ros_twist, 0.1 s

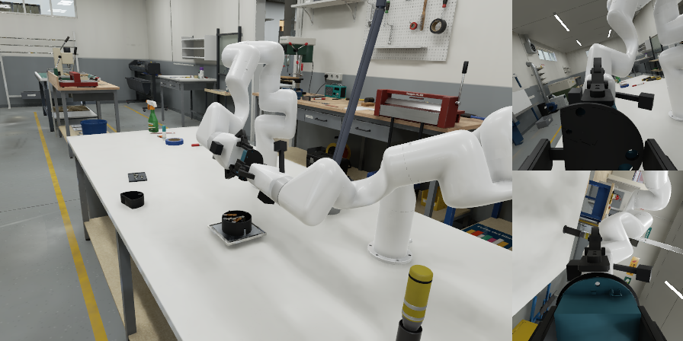R 397 47 1016, 1 100 -10, -28 9 95, 69. L 399 92 1008, -1 -100 10, -96 -2 -29, 84. Camera 909 894 1305, -52 -80 -30, -84 54 3

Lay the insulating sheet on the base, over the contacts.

right_twist: {linear: {x: 0.000, y: 0.000, z: 0.000}, angular: {x: 0.00, y: 0.00, z: 0.00}}
right_gripper: {position: 0.060}
left_twist: {linear: {x: 0.000, y: 0.000, z: 0.000}, angular: {x: 0.00, y: 0.00, z: 0.00}}
left_gripper: {position: 0.089}
